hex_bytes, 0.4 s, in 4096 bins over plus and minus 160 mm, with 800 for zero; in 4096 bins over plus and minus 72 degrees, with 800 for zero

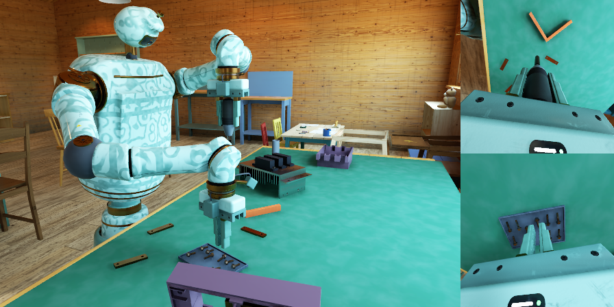R -24 394 739, 0 100 0, 72 0 -69, 9. L -7 138 971, 0 100 -1, 91 -1 -41, 37. Base. Camera 445, 0 23 97, 100 1 0

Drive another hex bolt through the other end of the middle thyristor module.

7F1802823800800800E9B800800800800800800C07800800800
